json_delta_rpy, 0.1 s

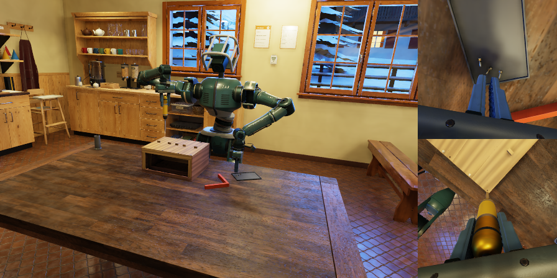R 312 -270 1118, 0 0 -100, 80 -60 0, 31. L 393 225 799, -1 0 -100, 99 13 -1, 7. Base. Camera 1799 502 1369, -92 -29 -27, -32 95 5

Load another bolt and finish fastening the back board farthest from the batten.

{"right": {"position": {"x": -0.2, "y": 0.4, "z": -2.0}, "grip": 0.00}, "left": {"position": {"x": -0.2, "y": 0.4, "z": -2.5}, "rotation": {"roll": 0.0, "pitch": 0.0, "yaw": 0.2}, "grip": 0.08}}
